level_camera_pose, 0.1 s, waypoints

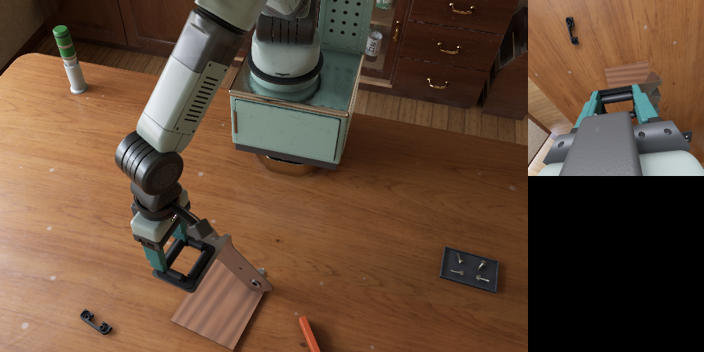R -158 801 508, 0 100 -1, 43 1 90, 57. Camera 1002, 1 77 64, 100 -1 0
R460700377500600499543501590057

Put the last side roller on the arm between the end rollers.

R460700377500600499543501590050
